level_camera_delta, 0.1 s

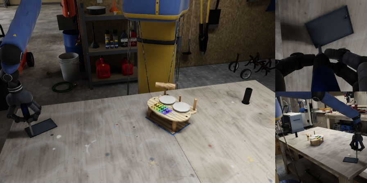R -552 688 906, 5 100 4, 97 -6 25, 14, tips 0 -21 157, 15 15 159, -15 15 160. Base. Camera 793, 0 50 87, 100 0 0

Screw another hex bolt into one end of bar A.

R500499500500500500487t500516492i500486492m500485491 B500500500
